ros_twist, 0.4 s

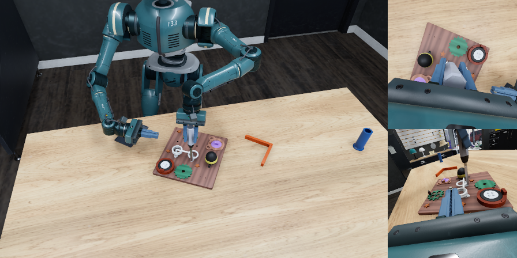R 521 50 96, 0 100 -10, 100 0 0, 2. L 585 217 166, 34 0 -94, 0 -100 -1, 28. Base. Camera 1373 361 1044, -69 -11 -72, -16 99 -1

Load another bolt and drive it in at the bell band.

right_twist: {linear: {x: 0.000, y: 0.000, z: 0.000}, angular: {x: 0.00, y: 0.00, z: 0.00}}
right_gripper: {position: 0.000}
left_twist: {linear: {x: -0.037, y: -0.096, z: 0.160}, angular: {x: 0.00, y: 0.00, z: 0.00}}
left_gripper: {position: 0.000}
cmd_vel: {linear: {x: 0.000, y: 0.000}, angular: {z: 0.000}}
